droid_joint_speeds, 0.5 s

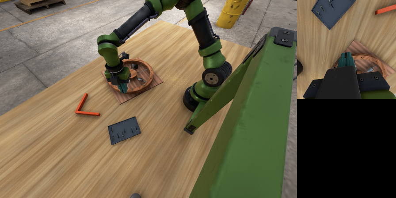R joints 9 42 65 100 -61 80 -73, 324 256 115, -7 -1 -100, 88 47 -7, 6. Camera 23 444 534, 34 -44 -83, -79 -61 0

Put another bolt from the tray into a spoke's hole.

[0.49, 0.34, 0.15, -0.12, 0.32, -0.23, -0.29, 0.94]
